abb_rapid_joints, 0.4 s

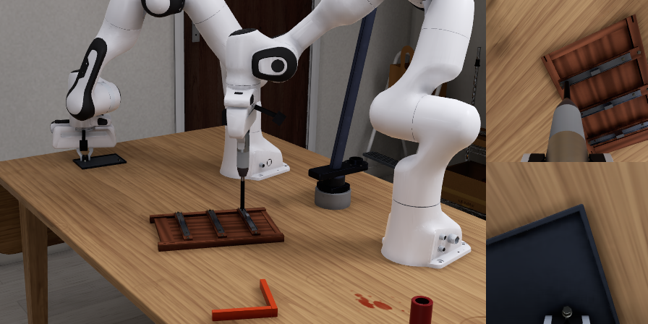R joints -18 34 -22 130 35 21 46, 432 -713 15, 0 0 -100, 91 -42 0, 2. L joints -18 -23 79 142 31 48 -7, 279 -41 213, -1 1 -100, 71 70 0, 32. Camera 1359 1529 774, -54 -78 -31, -83 56 2
T_ROB_R: MoveAbsJ [-17.6,33.6,-21.6,130.3,34.6,21.5,45.9], vmax, fine, tool0;
T_ROB_R: g_MoveTo 1.8;
T_ROB_L: MoveAbsJ [-17.6,-22.9,79.5,141.9,31.0,48.0,-6.7], vmax, fine, tool0;
T_ROB_L: g_MoveTo 32.1;

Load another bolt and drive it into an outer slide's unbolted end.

T_ROB_R: g_MoveTo 0.0;
T_ROB_L: MoveAbsJ [-17.5,-22.7,79.3,142.0,31.2,47.7,-6.9], vmax, fine, tool0;
T_ROB_L: g_MoveTo 0.0;
